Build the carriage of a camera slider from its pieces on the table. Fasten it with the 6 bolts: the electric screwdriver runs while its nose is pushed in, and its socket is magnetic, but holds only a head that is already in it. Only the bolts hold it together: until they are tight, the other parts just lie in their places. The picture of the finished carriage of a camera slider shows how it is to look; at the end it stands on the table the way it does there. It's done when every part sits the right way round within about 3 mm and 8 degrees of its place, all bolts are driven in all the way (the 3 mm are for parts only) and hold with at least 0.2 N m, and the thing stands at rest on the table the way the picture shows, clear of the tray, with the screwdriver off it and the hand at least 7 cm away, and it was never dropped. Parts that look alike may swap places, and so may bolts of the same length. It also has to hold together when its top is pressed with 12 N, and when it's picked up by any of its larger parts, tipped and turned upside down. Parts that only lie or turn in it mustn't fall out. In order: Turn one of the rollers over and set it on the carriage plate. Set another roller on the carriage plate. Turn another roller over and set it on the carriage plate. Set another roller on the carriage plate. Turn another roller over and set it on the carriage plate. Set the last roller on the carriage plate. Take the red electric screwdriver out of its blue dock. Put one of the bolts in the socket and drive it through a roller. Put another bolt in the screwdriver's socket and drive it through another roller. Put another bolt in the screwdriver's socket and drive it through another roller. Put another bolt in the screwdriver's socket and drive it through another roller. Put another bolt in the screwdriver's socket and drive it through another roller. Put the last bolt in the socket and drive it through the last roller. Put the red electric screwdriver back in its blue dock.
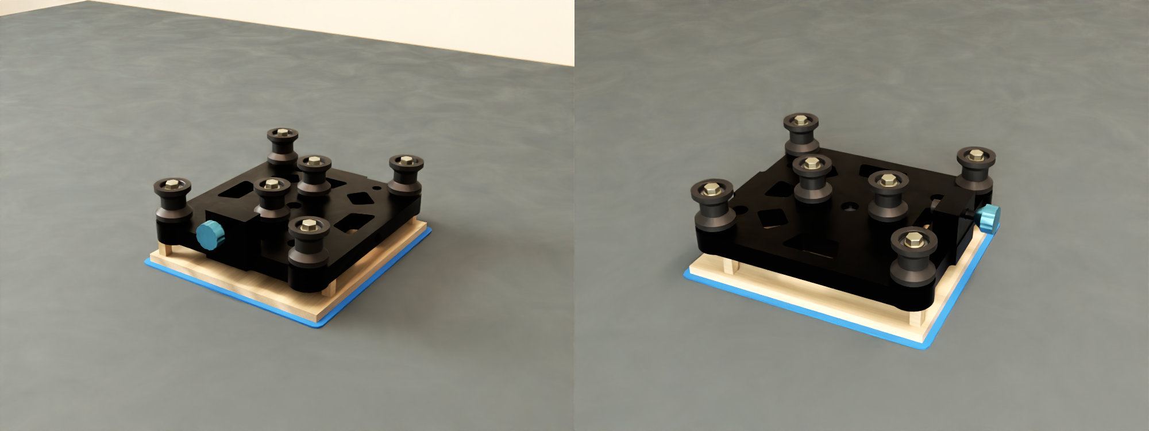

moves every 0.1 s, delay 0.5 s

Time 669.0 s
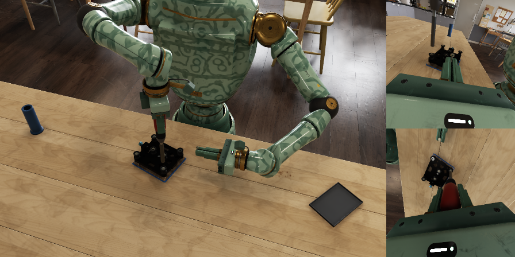C545 R480670419502600501523500403034e431616472 L505709428405510529529500596002e611684457

R526498508
R518500506
R509500503
hold
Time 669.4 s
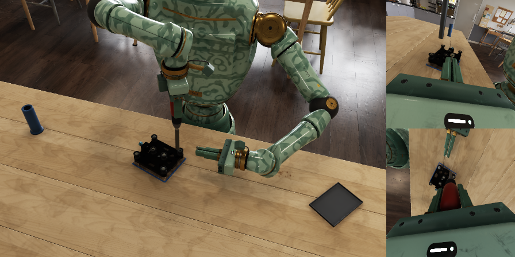C545 R494661424502600501523500403034e441610472 L505709428405510529529500596002e611684457

hold
R500499501
hold
hold
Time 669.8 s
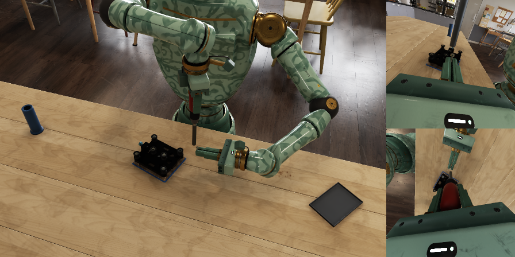C545 R505660427502600501523500403034e448610471 L505709428405510529529500596002e611684457

R500498501
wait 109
R500499501
R502502501
R503504500
R503505500
R502504500
R501502500
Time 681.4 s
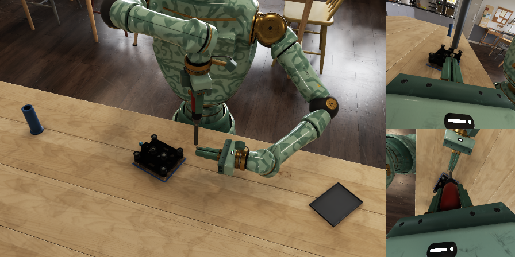C545 R506660427502600501523500403034e449610471 L505709428405510529529500596002e611684457

R501501500
R500501501
R500502501500501500500
R500501501500508500500
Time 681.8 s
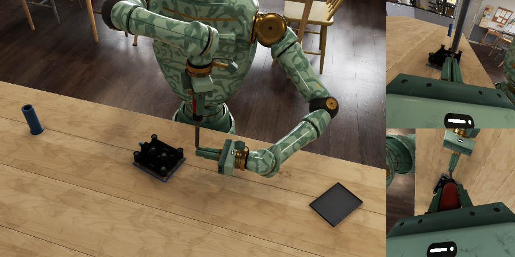C545 R507662427502600501523500403034e449611471 L505709428405510529529500596002e611684457

R500500501500516500500
R500500501500519500500
R500500501500520500500
R500500501500520500500 L500497500500500501500
